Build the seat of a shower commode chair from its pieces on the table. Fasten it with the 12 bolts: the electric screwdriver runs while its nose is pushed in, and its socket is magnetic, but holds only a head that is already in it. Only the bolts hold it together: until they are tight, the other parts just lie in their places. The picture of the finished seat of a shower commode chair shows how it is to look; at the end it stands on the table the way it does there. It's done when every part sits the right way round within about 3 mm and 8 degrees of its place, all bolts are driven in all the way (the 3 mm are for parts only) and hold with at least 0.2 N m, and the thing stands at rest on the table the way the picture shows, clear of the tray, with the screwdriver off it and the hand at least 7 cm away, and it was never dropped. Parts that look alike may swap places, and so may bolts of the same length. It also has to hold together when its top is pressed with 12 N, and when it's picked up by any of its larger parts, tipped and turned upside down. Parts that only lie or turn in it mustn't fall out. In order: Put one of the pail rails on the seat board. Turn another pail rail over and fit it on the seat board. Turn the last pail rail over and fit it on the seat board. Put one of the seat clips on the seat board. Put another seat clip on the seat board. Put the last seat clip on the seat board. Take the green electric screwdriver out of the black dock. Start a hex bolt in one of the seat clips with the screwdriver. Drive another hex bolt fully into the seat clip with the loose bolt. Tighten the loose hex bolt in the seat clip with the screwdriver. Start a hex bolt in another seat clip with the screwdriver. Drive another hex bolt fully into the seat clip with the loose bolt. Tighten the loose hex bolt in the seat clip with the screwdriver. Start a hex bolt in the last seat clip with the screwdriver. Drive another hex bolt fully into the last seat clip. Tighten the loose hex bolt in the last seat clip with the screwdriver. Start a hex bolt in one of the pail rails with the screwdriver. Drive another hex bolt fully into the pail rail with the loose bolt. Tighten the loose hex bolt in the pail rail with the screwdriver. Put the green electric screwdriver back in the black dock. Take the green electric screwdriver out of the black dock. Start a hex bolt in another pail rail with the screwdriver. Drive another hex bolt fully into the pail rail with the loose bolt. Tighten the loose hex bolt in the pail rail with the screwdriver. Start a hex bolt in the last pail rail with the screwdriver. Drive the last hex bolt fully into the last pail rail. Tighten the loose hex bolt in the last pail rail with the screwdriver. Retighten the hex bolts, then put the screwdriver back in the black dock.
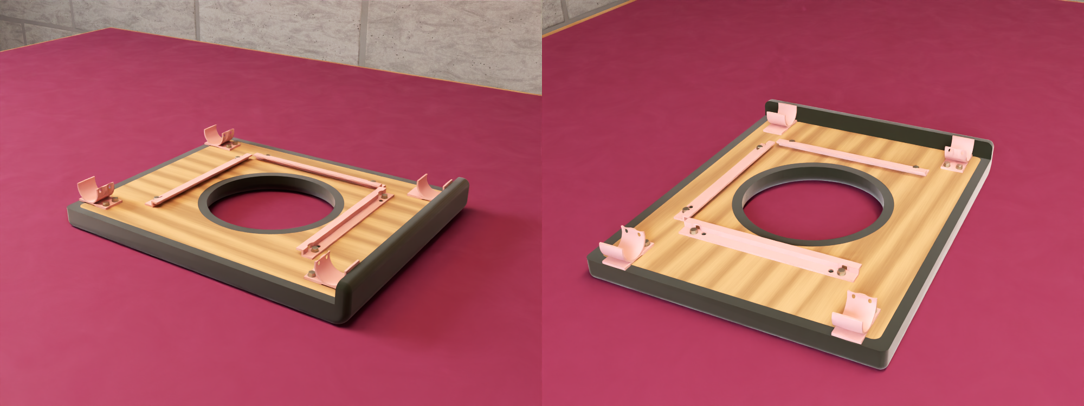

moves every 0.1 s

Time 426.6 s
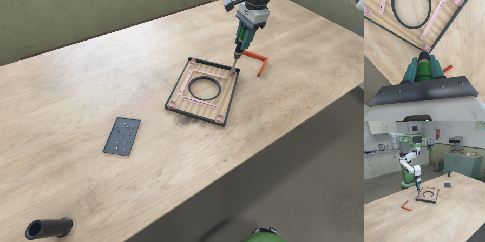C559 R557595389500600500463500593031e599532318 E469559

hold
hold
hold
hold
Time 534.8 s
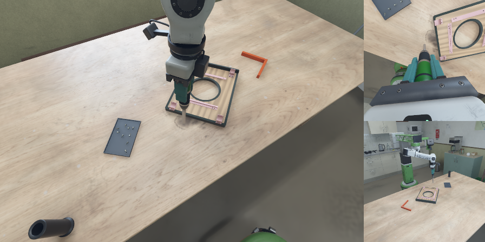C559 R500582321499600500535501594031e579505321 E469559

R553498519500471499500
R554499520500471499500
R555500521500471500500
R551501519500473500500
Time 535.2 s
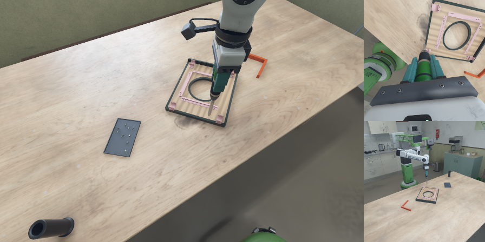C559 R523582330499600499493501600031e600507311 E469559

R543501516500477500500
R531504512500483499500
R518511507500490499500
R507513502
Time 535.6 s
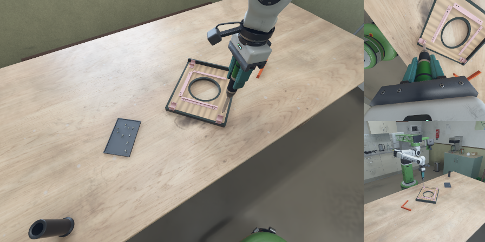C559 R534586334499600499472501596031e610510305 E469559

R502507500500499500500
hold
hold
hold
hold
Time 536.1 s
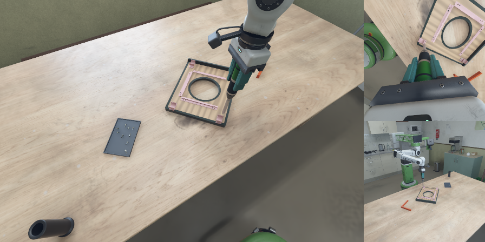C559 R535587334499600499472501596031e610511305 E469559

hold
hold
hold
hold
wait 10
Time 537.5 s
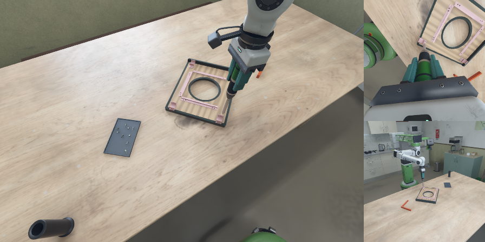C559 R535587334499600499472501596031e610511305 E469559

hold
hold
hold
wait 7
R500500500
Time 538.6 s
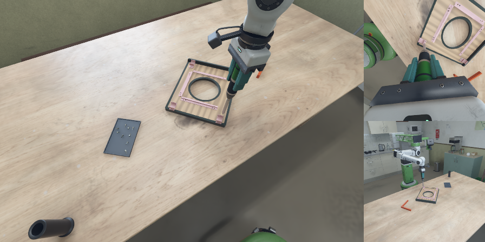C559 R535587334499600499472501596031e610511305 E469559

hold
R500501500
R500502500
R500504500
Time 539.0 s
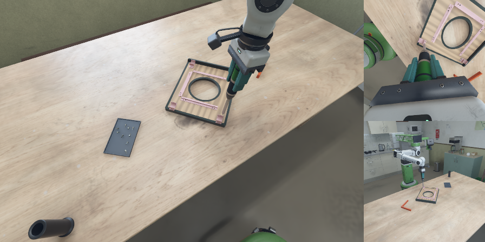C559 R535588334499600499472501596031e610511305 E469559

R500504499
R500504500
R501504500
R501503500
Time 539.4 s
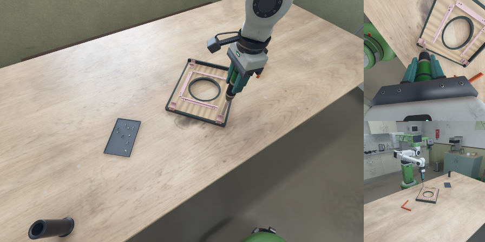C559 R535590334499600499472501596031e610513305 E469559

R500502500
R500501499
R500501499
R500500499
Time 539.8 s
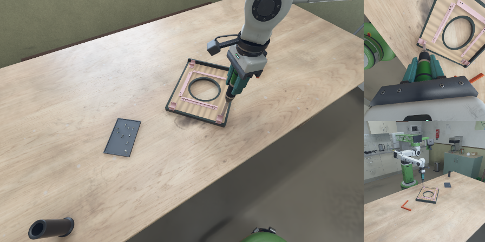C559 R535591334499600499472501596031e610513305 E469559

R499501499
R499501499
R500502499
R500503499
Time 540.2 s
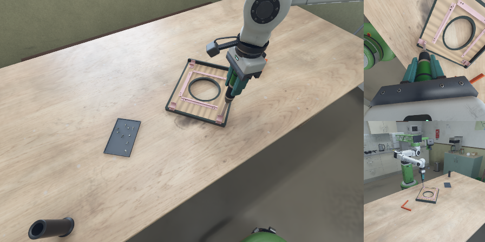C559 R535592334499600499472501596031e610514305 E469559

R500503500
R500502500
R500499500
hold
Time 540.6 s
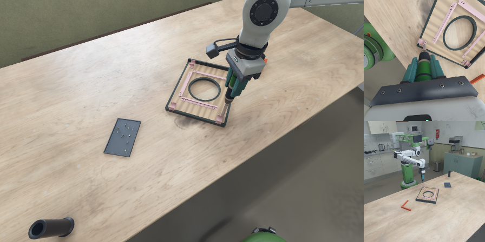C559 R535593334499600499472501596031e610514306 E469559

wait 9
R500499501
R500500502
R499500500
R499500497
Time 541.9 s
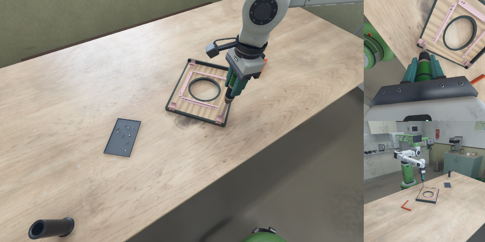C559 R535593334500600498472501596031e610514306 E469559

R501500498
R503500500
R501500502
R497500501
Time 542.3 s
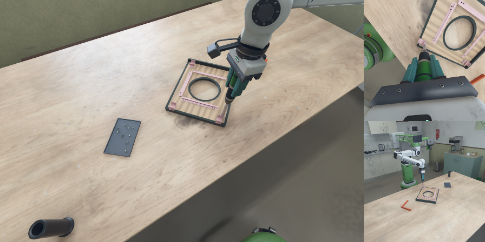C559 R535593334499600499472501596031e611515305 E469559

R497500499
R501500497
hold
R502502499
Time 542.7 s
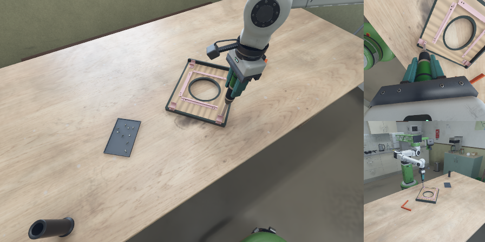C559 R535593333499600500472500596031e611514305 E469559

R500503500
R499504500
R499504500
R499504500
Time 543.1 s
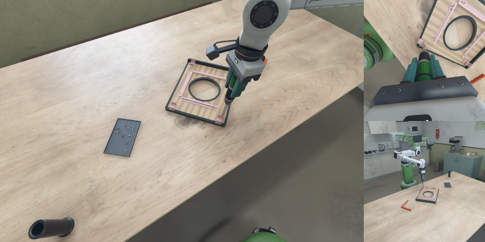C559 R535594333499600500472500596031e610515306 E469559

hold
R500503500
hold
hold
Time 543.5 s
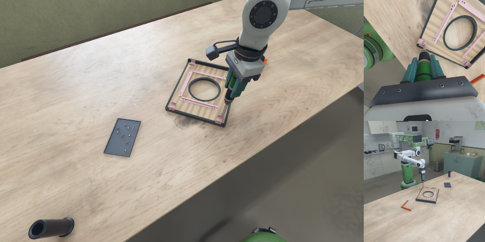C559 R535594334499600499472500596031e610515306 E469559

hold
hold
hold
hold
